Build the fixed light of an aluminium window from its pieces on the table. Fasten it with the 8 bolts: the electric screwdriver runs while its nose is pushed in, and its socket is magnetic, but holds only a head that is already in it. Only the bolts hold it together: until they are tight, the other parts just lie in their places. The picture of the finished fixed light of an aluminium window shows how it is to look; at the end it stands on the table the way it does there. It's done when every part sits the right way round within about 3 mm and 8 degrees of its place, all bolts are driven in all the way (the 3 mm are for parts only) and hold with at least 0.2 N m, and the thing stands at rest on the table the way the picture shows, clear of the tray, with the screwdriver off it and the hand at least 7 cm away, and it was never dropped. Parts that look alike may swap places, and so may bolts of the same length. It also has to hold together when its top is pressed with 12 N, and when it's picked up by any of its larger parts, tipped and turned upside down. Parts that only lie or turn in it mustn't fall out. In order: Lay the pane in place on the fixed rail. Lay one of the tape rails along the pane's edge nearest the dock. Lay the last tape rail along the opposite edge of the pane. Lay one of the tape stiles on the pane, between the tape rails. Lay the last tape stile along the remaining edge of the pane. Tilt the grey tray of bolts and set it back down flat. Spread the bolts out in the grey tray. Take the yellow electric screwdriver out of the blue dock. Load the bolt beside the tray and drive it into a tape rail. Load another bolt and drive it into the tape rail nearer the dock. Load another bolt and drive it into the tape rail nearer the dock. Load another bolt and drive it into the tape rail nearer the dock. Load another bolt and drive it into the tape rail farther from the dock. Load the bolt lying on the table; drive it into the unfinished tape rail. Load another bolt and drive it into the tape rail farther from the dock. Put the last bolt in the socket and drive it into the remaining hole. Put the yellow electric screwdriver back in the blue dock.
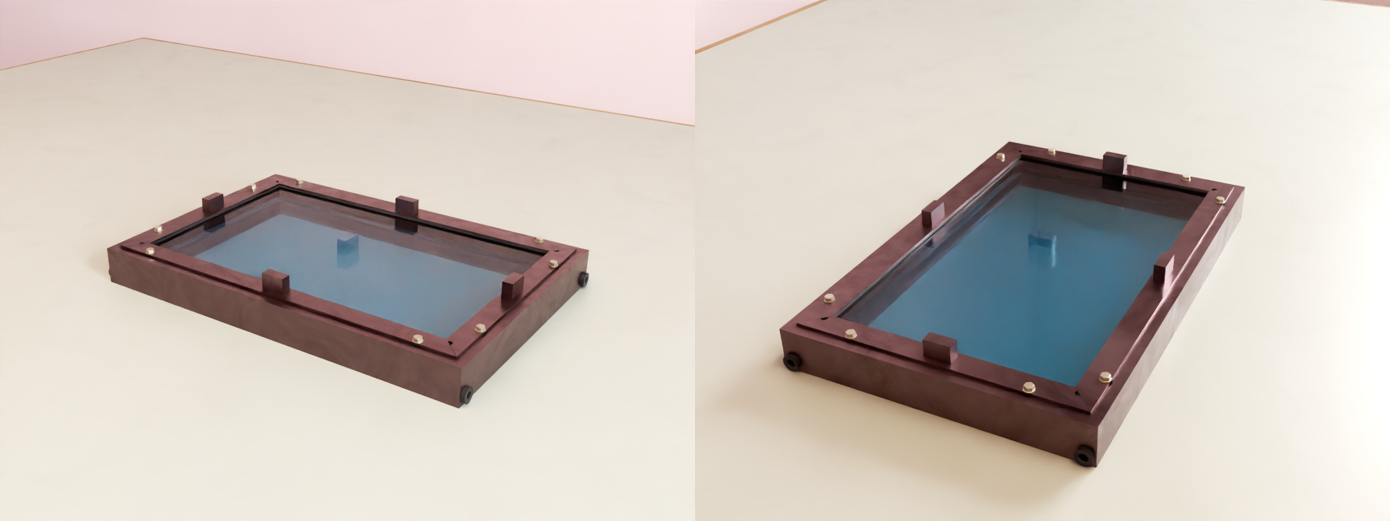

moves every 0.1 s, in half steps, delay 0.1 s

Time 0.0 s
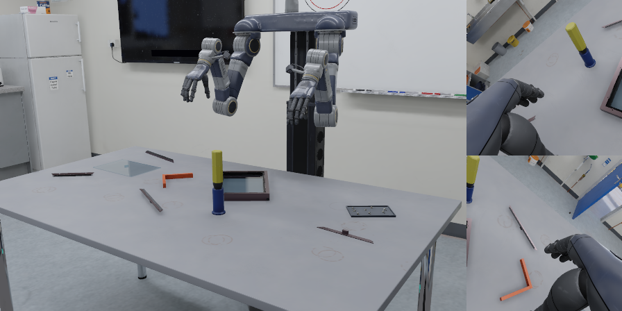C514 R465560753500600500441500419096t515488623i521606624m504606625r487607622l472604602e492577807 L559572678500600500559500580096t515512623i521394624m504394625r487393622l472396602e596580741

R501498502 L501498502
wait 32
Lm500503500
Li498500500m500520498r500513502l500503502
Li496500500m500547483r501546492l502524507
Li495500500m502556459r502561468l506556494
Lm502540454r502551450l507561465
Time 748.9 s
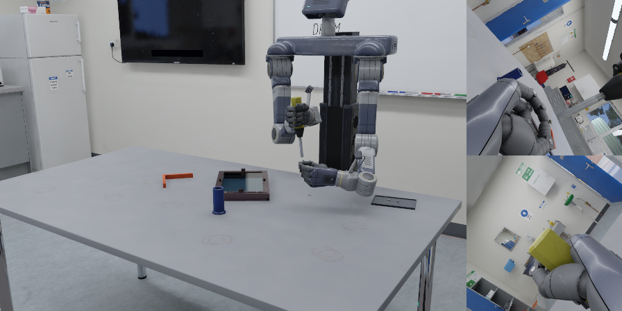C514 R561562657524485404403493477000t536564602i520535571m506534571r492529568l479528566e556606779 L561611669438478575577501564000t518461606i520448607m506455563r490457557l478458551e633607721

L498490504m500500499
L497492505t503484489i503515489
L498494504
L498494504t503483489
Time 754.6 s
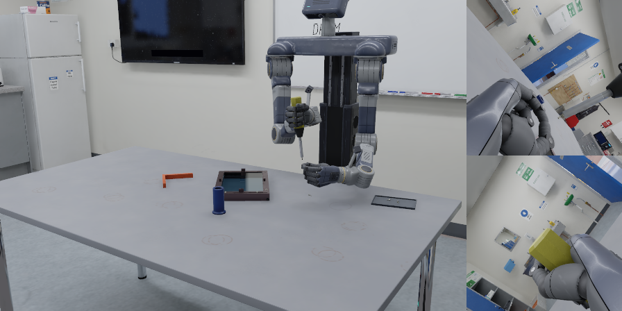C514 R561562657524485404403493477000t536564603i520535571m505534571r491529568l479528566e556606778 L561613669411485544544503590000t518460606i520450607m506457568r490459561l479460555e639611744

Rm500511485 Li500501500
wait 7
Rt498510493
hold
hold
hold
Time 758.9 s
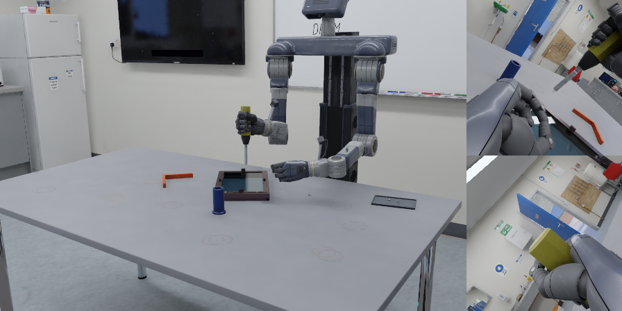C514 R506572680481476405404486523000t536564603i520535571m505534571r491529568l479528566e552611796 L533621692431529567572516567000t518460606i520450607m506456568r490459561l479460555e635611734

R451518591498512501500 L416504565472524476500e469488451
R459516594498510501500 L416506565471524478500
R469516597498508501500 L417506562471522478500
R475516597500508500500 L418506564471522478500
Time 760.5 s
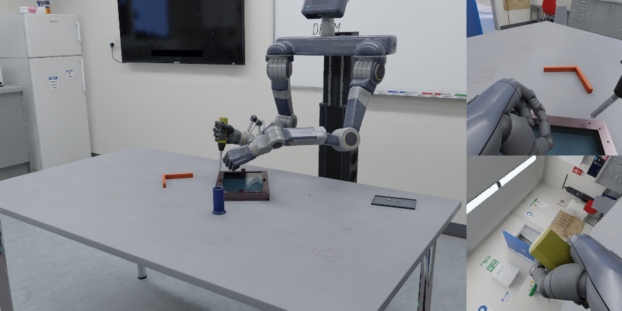C514 R484590740467467412410485540000t536565602i520535571m506534571r491529568l479529566e566604837 L498625719472574561594509532000t518460606i520450607m506456568r490459561l479460555e611600716

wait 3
R503496500
hold
hold
Rr499514485
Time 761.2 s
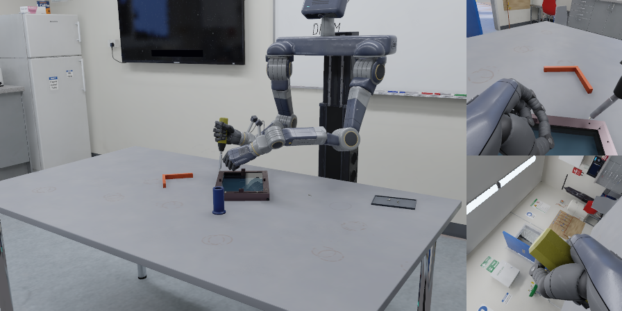C514 R484590740466467412410485540000t536565602i520535571m506534571r491529568l479529566e566604837 L498625719472574561594509532000t518460606i520450607m506456568r490459561l479460555e611600716

hold
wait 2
R504498502
R507502502l498512480
R510504502
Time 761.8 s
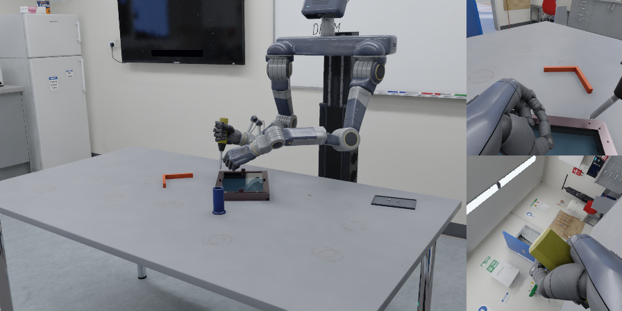C514 R484591740466467412410485540000t536565602i520535571m506534571r492529568l480529566e566604837 L498625719472574561594509532000t518460606i520450607m506456568r490459561l479460555e611600716

R511506501
R511506501
R508502501502500499500
R506500500t497509495r498514484
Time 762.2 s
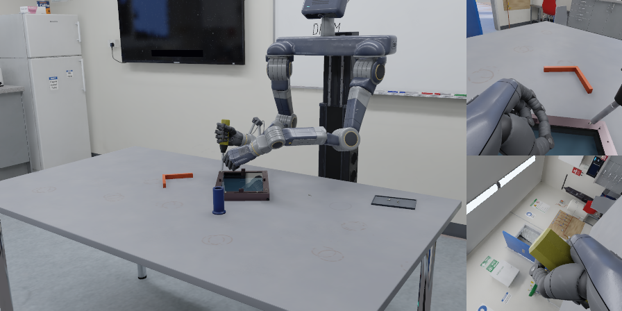C514 R486593741466467412410485540000t536565602i520535571m506534571r492529568l479528566e566603838 L498625719472574561594509532000t518460606i520450607m506456568r490459561l479460555e611600716

hold
Ri502509482
R503498500500500500500
R503500500
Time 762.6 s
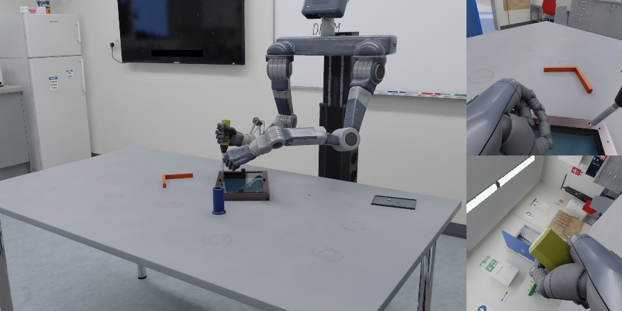C514 R486593741466467412410486540000t536564603i520535571m506534571r491529568l479528566e566603838 L498625719472574561594509532000t518460606i520450607m506456568r490459561l479460555e611600716

hold
hold
R504500502
hold
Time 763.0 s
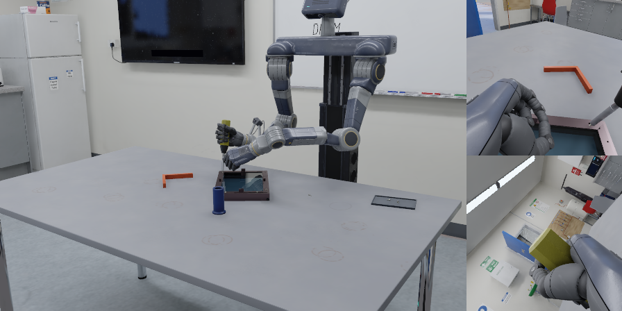C514 R487593741466467412410486540000t536564603i520535571m506534571r491529568l479529566e566603838 L498625719472574561594509532000t518460606i520450607m506456568r490459561l479460555e611600716

R503502500t498510494
Rm499511485
R503496500l498512479
hold
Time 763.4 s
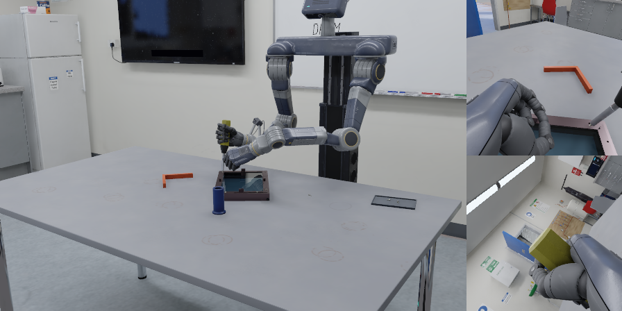C514 R487593741466467412410485540000t537564603i520535571m505534571r491529568l479529566e566603838 L498625719472574561594509532000t518460606i520450607m506456568r490459561l479460555e611600716

hold
Rt497510493i501510482
hold
hold
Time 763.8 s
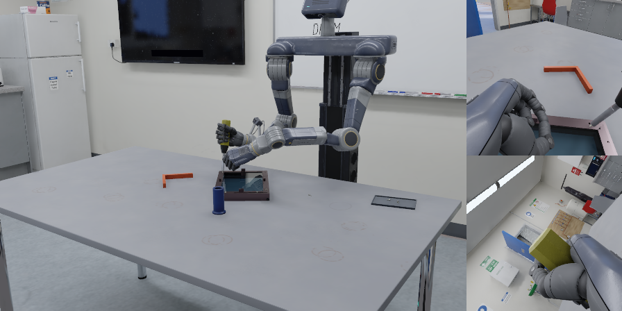C514 R487593741466467412409486540000t536565603i520535571m505534571r491529568l479528566e566603838 L498625719472574561594509532000t518460606i520450607m506456568r490459561l479460555e611600716

hold
hold
R500498500m500512486l499512479
hold
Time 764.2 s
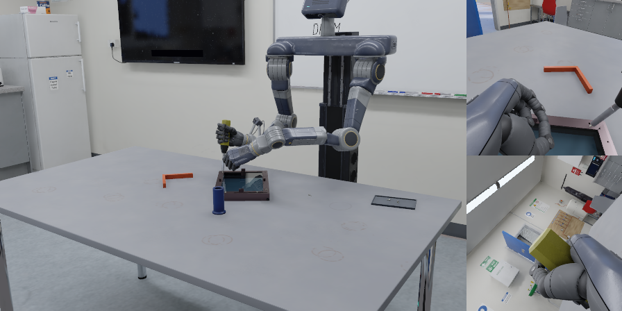C514 R487593741466467412410486540000t536565602i520535571m505534571r491529568l479528566e566603838 L498625719472574561594509532000t518460606i520450607m506456568r490459561l479460555e611600716

hold
R503500500
hold
R501502502
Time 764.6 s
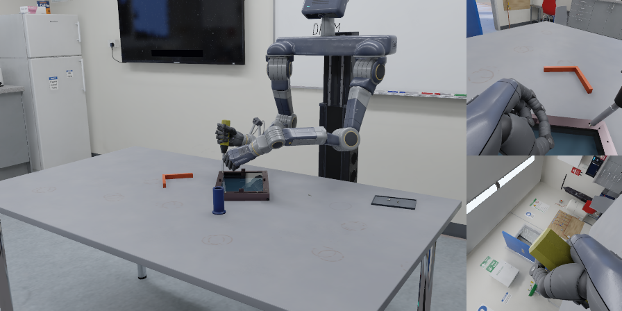C514 R487593741466467412410486540000t536565602i520535571m506534571r491529568l480528566e566603838 L498625719472574561594509532000t518460606i520450607m506456568r490459561l479460555e611600716

hold
R503498500
hold
hold
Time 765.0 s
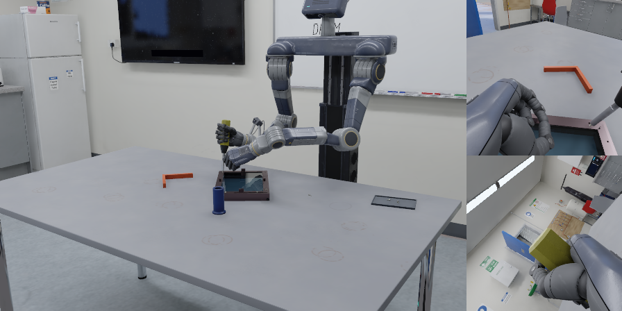C514 R487593741466467412410486540000t536565602i520535571m506534571r491529568l480529566e566603838 L498625719472574561594509532000t518460606i520450607m506456568r490459561l479460555e611600716

Rt498509495
hold
hold
hold
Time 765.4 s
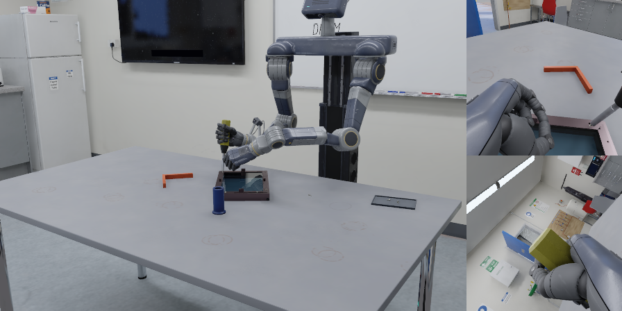C514 R487593741466467412410486540000t537564603i520535571m506534571r491529568l480529566e566603838 L498625719472574561594509532000t518460606i520450607m506456568r490459561l479460555e611600716

Rl498512480
R501492502
R501486502
R501484502
Rt497510493
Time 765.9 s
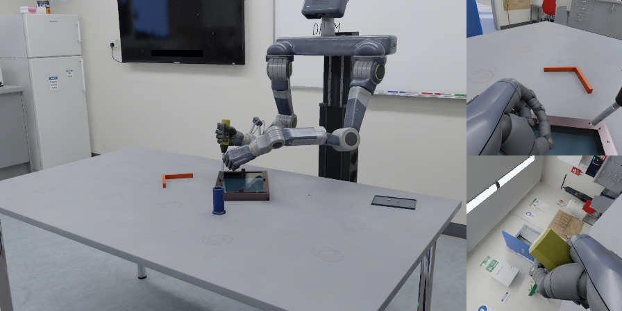C514 R486592741466467412409486540000t537564603i520535571m506534571r491529568l479528566e567603838 L498625719472574561594509532000t518460606i520450607m506456568r490459561l479460555e611600716

hold
hold
hold
hold
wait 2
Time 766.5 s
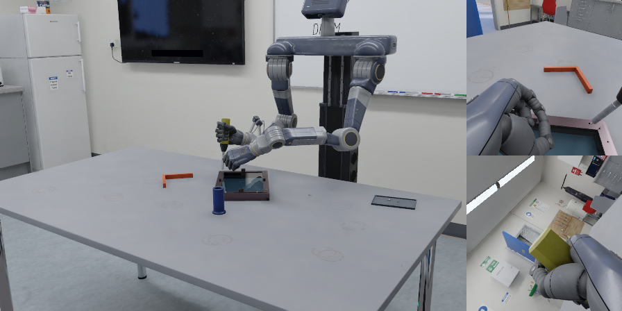C514 R486591741466466412410486540000t536565602i520535571m506534571r491529568l479528566e567603838 L498625719472574561594509532000t518460606i520450607m506456568r490459561l479460555e611600716

R503498500503500500500
hold
hold
hold
Rt498509495
hold
R503496500
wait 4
R497500500
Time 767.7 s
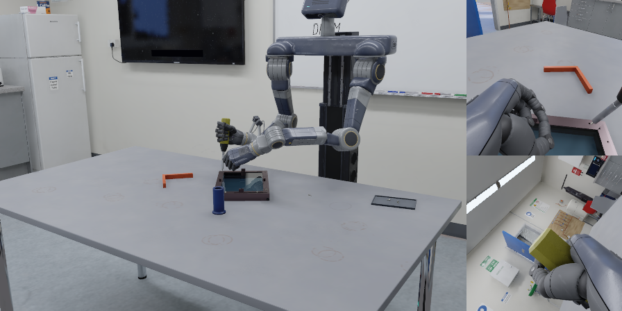C514 R486591741466467412410486540000t536564603i520535571m506534571r491529568l479528566e567603838 L498625719472574561594509532000t518460606i520450607m506456568r490459561l479460555e611600716

R493502498
R495502497501500502500t497510493
R500502497i502509482
hold
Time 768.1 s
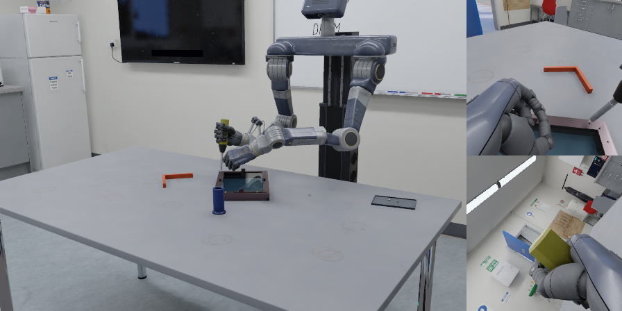C514 R485592740466467412410485540000t536565602i520535571m506534571r491529568l479528566e566604837 L498625719472574561594509532000t518460606i520450607m506456568r490459561l479460555e611600716

hold
hold
Rl499512479
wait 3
R501498502502500499500
R501500502t498509495
hold
R503500500
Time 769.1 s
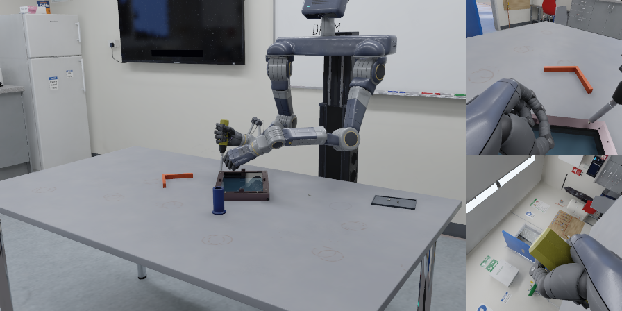C514 R485593740466467412410485540000t536565602i520535571m506534571r491529568l480529566e566604837 L498625719472574561594509532000t518460606i520450607m506456568r490459561l479460555e611600716

R503500500
R501500502l498512480
R500498503
hold
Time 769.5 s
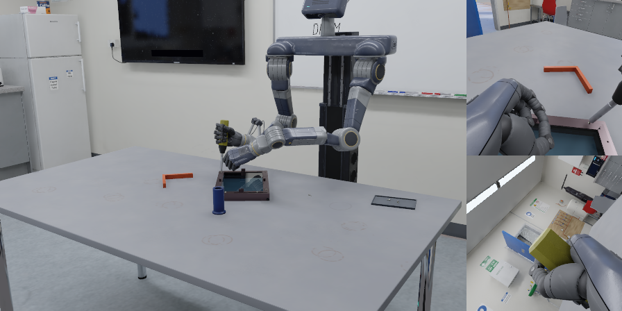C514 R485593740466467412410485540000t537564603i520535571m506534571r491529568l479529566e566604837 L498625719472574561594509532000t518460606i520450607m506456568r490459561l479460555e611600716

R503500500m499512486
R506500500
R507498499
R507496499t497510493
